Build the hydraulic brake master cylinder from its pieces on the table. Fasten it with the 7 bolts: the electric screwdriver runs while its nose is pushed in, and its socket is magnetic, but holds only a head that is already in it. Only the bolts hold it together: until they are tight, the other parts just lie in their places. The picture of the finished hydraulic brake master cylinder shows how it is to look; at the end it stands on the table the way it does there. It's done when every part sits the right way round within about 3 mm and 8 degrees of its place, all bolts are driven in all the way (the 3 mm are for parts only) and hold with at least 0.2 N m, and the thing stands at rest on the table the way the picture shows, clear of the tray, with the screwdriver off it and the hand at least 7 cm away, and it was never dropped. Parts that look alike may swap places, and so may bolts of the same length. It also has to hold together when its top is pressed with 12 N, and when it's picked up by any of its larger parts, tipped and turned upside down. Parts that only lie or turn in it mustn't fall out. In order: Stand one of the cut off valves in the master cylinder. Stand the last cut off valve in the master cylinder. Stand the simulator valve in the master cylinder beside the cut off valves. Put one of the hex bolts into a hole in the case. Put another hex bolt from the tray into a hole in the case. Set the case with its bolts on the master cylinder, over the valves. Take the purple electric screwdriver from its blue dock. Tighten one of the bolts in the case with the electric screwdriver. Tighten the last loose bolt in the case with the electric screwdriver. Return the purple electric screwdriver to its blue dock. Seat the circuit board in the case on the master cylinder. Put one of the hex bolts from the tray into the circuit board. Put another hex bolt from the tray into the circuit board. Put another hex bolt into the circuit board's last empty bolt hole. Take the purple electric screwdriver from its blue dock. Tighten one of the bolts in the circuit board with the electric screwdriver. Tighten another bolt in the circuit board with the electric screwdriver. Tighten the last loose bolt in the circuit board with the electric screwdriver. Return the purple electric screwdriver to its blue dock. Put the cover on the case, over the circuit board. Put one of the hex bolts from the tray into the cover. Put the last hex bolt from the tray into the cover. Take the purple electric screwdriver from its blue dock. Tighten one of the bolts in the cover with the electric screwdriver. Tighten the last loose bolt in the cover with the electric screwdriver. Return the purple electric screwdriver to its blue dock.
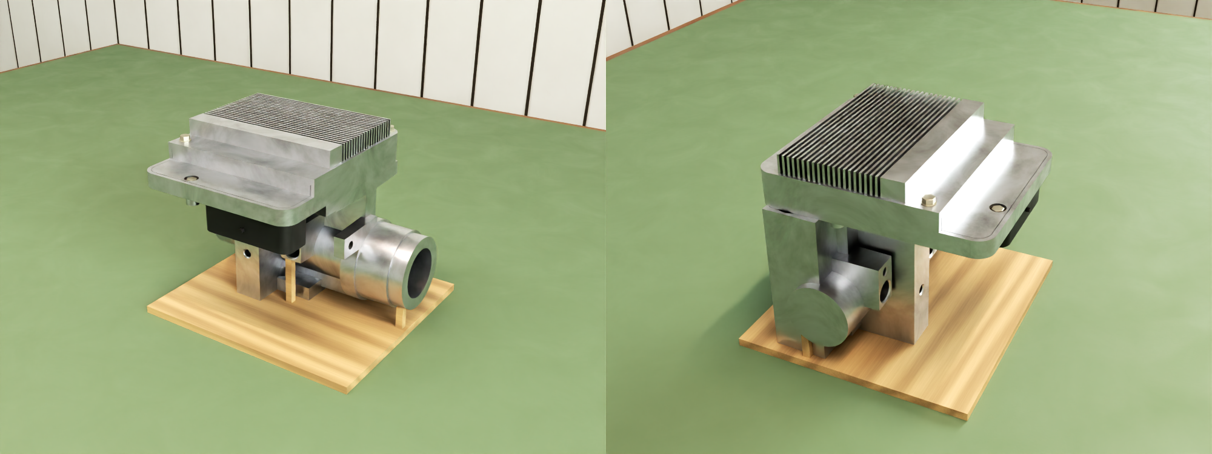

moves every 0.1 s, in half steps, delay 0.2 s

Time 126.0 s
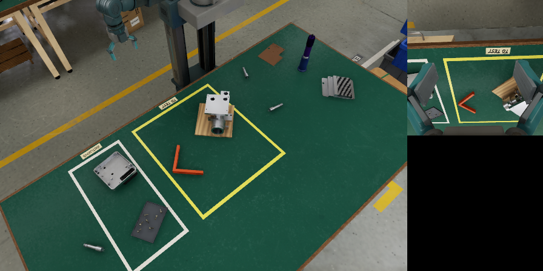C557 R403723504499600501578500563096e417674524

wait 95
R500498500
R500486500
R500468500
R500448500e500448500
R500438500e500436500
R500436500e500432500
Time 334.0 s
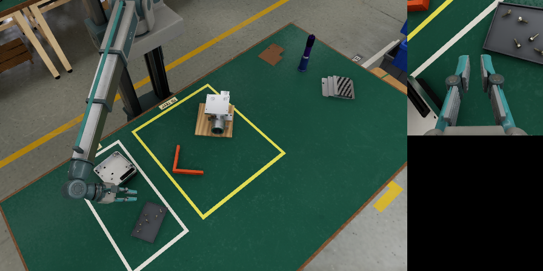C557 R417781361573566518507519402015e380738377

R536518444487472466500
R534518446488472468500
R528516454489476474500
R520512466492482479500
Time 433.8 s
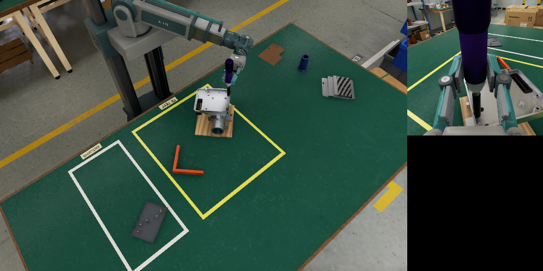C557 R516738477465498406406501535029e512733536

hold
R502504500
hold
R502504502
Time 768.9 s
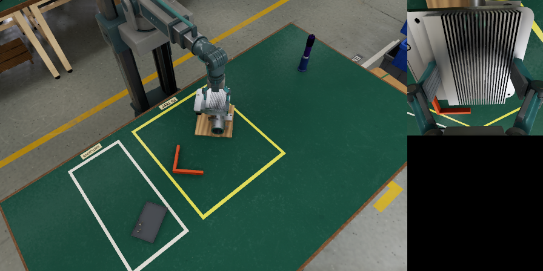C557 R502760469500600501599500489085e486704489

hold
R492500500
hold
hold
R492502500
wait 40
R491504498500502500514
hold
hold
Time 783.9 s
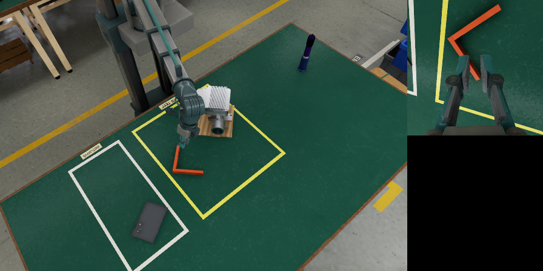C557 R468759411476597497557516580015e472705436

R447526406504454511500
R448526410502452510500
R452528410502452510500
R450528412502452510500
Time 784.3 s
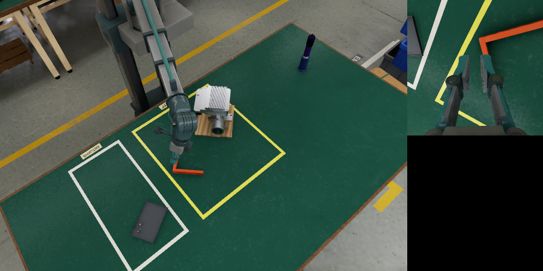C557 R458764394471595493530517594015e467709423

R448526412504452511500
R446526413504452511500
R448528412504452511500
R448530410504454511500
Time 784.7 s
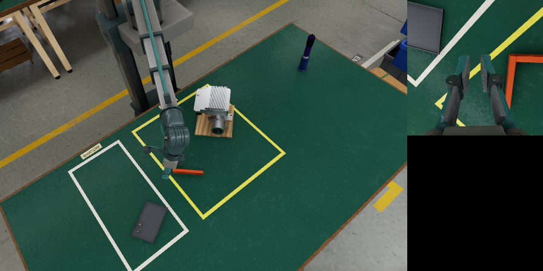C557 R451768381469594487507516599015e461714412

R447530408504454509500
R449528408502452510500
R450526410502452510500
R452526412502452512500
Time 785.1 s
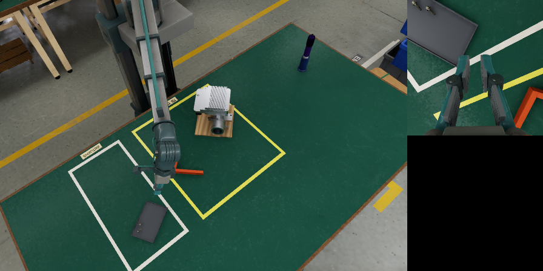C557 R441773365468593481477512596015e455719401

R452528410504454511500
R451530408504454511500
R449530408504452509500
R450530410504452509500
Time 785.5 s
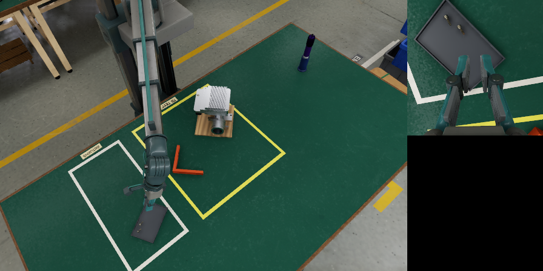C557 R433778350468591474451508587015e448723391

R451530414502454510500
R461526426502462508500
R470520443501470506500
R483512465501480504500
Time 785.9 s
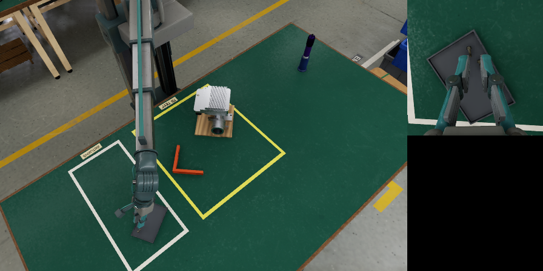C557 R425783336471590468430503571015e440728379

hold
hold
hold
hold
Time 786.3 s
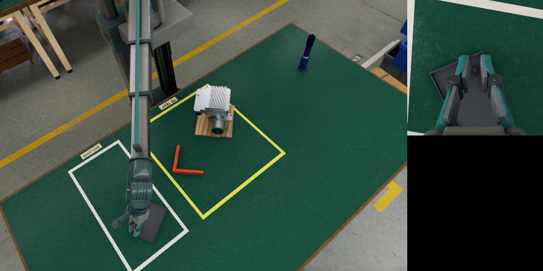C557 R422785330473590466423501563015e435731374

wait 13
R500506498500502500500
R500512498500502500503
R502522500500504500503
R502526500500504500497
R502526502
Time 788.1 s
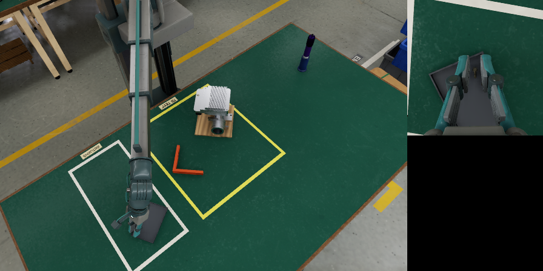C557 R422785330472590465423501563015e435732373

R502522500500502500500
hold
hold
R500502500
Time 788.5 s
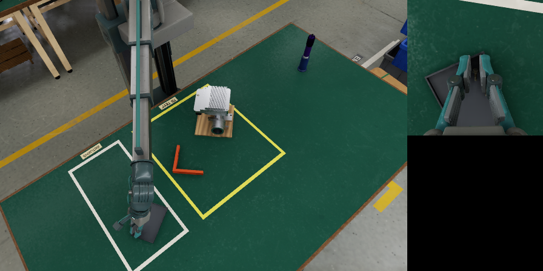C557 R422789330472590466424501565012e436735373

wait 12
R500498502
R500496502
hold
hold
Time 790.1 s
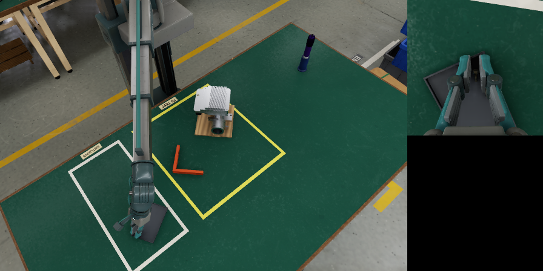C557 R422790330472590466424501565012e436736373

hold
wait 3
R500500500500500500488
hold
hold
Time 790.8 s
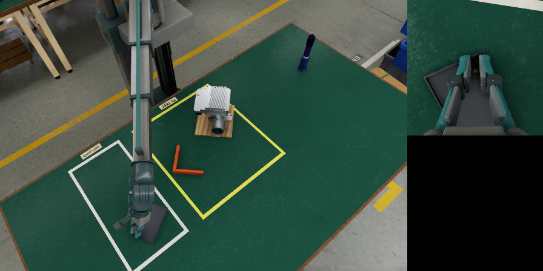C557 R423790330472590466424501565012e436736373

hold
hold
hold
hold
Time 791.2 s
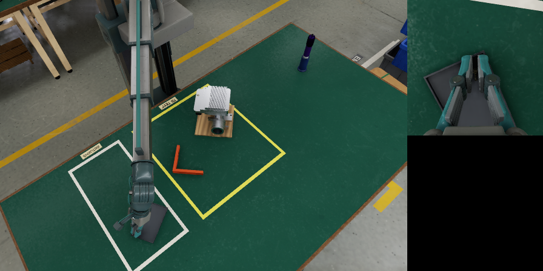C557 R423790330472590466424501565007e436736373

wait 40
R500494500
R500482498
R500466498
R500452498
R500450500
R500458500
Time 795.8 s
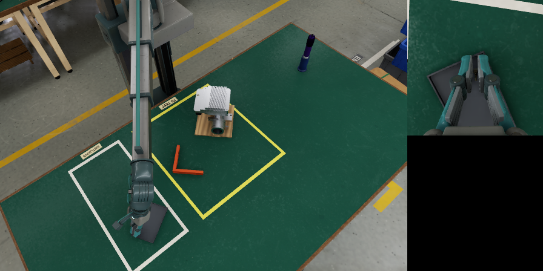C557 R422787330472590466424501565007e436734373

R500474502
R500486500
hold
hold
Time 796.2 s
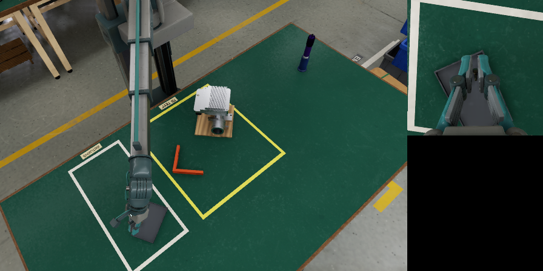C557 R423780330472590466424501565007e436727373

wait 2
B500501500
B500506500
B500515500
R502498502 B499526500
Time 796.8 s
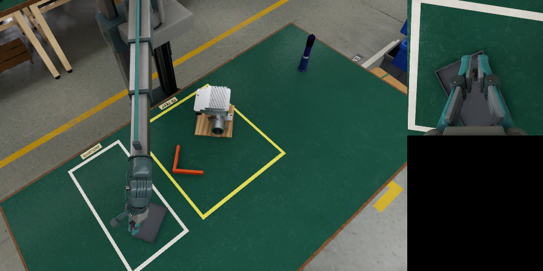C557 R423780330472590466424501565007e436727373

B499536500
B500545500
B500552500
B500559500
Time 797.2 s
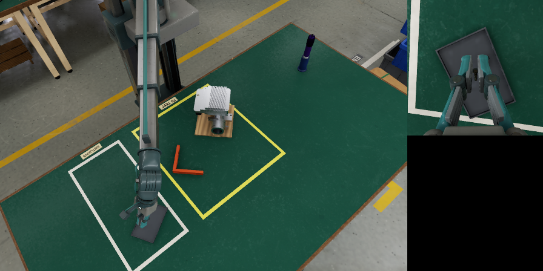C557 R432780338472590466424501565007e443727379

B500564500
B499568500
B499570500
B500571500
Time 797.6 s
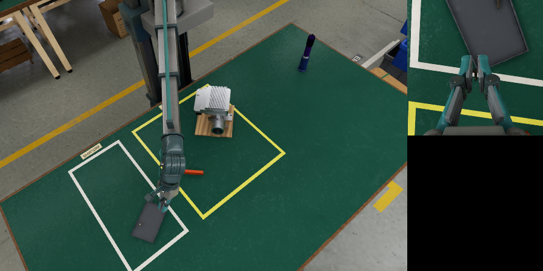C557 R449780351472590466424501565007e462727395

B500569500
B499566500
B499562500
B500557500
